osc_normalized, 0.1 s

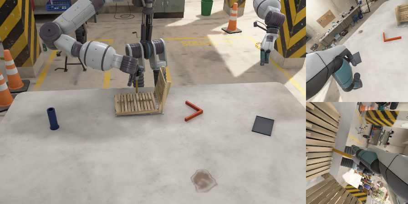R 275 -160 149, -12 87 -47, -95 -24 -20, 0, tips 86 117 98, 31 57 100, 7 49 86. L 603 418 234, 0 0 -100, -71 70 0, 16, tips 24 -33 133, 26 -84 135, 9 -55 93. Base. Camera 1711 -815 966, -75 37 -54, 44 90 0

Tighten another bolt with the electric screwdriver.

[0.000, 0.000, 0.000, 0.000, 0.000, 0.000, 1.00, 0.000, 0.000, 0.000, 0.000, 0.000, 0.000, 0.000, 0.000, 0.000, 0.000, 0.000, 0.000, 0.000, 0.000, 0.000, 0.74, 0.000, 0.000, 0.000, 0.000, 0.000, 0.000, 0.000, 0.000, 0.000, 0.000, 0.000, 0.000]
